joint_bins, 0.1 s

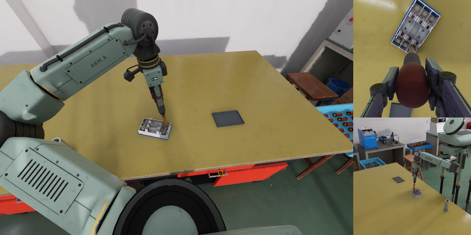R joints -65 101 68 116 -111 -99 21, 637 17 217, 4 -9 -100, 97 23 2, 36. Torso joints 620. Base. Camera 232 -8 584, 63 -7 -77, -11 -99 0

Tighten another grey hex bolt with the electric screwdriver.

128 128 128 128 129 128 128 0 128 128 128 128
